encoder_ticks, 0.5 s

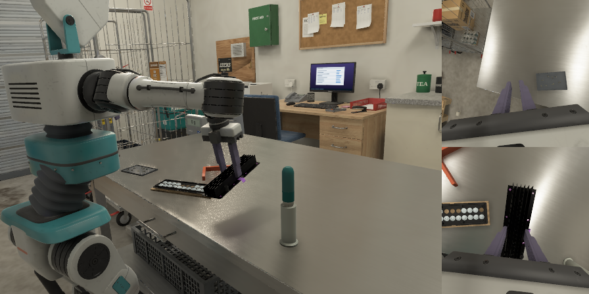R joints 64 84 -73 131 -108 80 49, 371 -360 116, 21 -5 -98, -2 -100 5, 46. L joints 92 67 -77 116 -105 100 48, 472 368 251, 30 23 -93, 8 -97 -21, 21. Torso joints 348. Base. Camera -490 -983 472, 77 59 -25, 59 -80 -6
2778,3008,1221,3537,815,2953,2601,46,3095,2811,1170,3366,849,3189,2593,21,348,0,0,2048

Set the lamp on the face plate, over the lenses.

2889,2821,1146,3584,848,3111,3097,35,3105,2809,1175,3361,858,3200,2589,21,339,0,0,2048
